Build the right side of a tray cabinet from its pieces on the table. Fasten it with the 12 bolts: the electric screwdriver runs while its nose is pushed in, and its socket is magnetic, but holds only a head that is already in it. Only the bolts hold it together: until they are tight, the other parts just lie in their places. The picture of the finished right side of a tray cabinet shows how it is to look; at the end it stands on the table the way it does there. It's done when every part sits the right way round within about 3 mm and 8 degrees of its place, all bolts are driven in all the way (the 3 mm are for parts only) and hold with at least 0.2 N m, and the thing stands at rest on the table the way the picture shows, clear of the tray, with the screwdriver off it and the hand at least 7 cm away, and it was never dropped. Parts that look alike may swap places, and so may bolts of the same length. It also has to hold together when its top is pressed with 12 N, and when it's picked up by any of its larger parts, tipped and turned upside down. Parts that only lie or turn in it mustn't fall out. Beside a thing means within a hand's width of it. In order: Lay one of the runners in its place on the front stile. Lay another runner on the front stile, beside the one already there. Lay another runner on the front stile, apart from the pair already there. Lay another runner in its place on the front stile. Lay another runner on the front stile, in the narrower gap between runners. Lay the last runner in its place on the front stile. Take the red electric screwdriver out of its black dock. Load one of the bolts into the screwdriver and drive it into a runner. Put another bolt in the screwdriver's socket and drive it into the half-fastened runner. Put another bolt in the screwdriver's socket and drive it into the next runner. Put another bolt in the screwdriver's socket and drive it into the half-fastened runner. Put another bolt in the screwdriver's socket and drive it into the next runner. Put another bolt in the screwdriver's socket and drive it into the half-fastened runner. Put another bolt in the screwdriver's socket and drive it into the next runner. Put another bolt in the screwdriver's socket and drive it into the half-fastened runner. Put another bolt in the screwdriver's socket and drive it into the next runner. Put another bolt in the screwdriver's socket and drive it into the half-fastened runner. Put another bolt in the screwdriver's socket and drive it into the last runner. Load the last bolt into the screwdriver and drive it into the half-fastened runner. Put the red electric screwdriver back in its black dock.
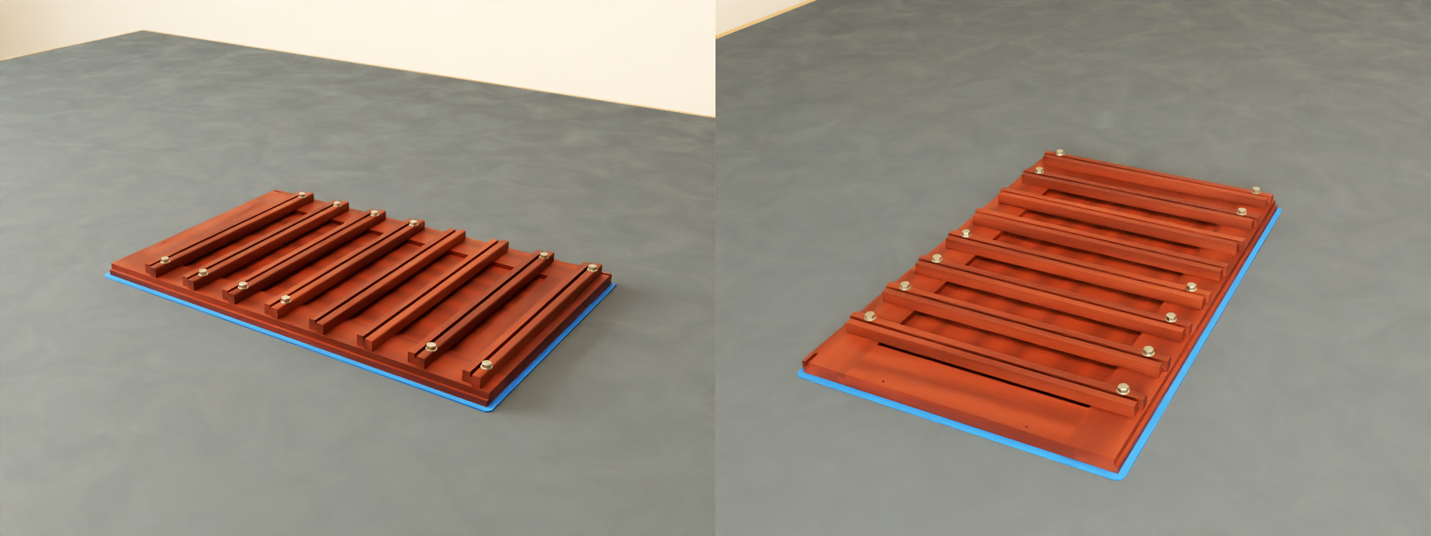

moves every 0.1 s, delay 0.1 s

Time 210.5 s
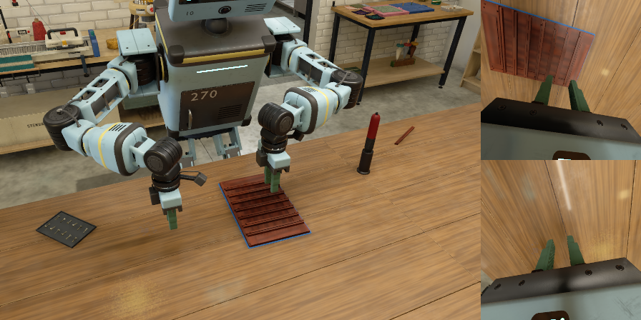C536 R454689434500600501532501405025e385636469 L521678462499600500534500406032e577627516

L502449502500498500500
L505452504500497500500e501471503
L512461510500497500500e509468509
L520472516500497500500
L529485524501497500500
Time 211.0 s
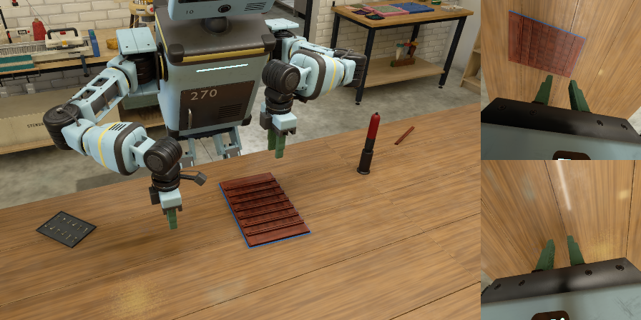C536 R454689434501600501532500405025e385635469 L524651464499600499539500408032e579611517

L536492530501496500500e534495528
L540498533500496500500e537491536
Re500503499 L541499534500496500500e537491540
L541501535501496500500
L540502536501496500500
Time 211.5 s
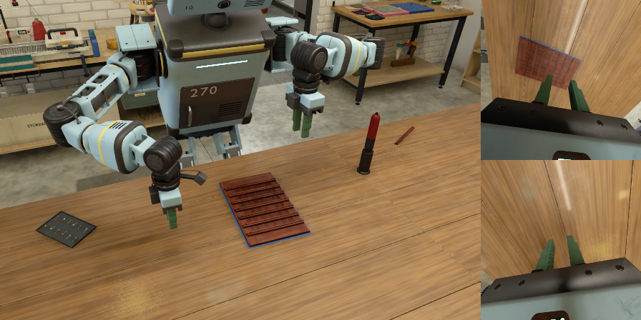C536 R454689434501600500531500405025e385635470 L544646480499600499545499411032e597606534

L540496534500496500500
L542501535501496500500
L542500534501496500500e521504547
L541500534500496500500
L541500534500496499500
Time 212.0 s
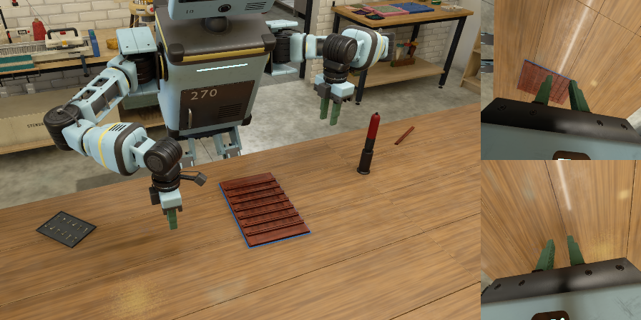C536 R454689434500600501532501405025e385635470 L567647499499600500552500415032e613610559

L541501535501496499500
L540499535501496500500
L540500535501496500500
L541500534500496500500
L542500534500496500500
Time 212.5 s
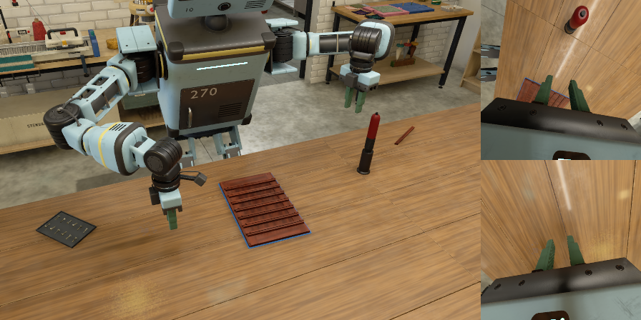C536 R454689434500600501532501405025e385635470 L590647518499600500558500419032e619614586

L542500534501496500500
L541500534500496499500e494511537
L540500534500496499500
L537500533500495500500
L532499527500493500500
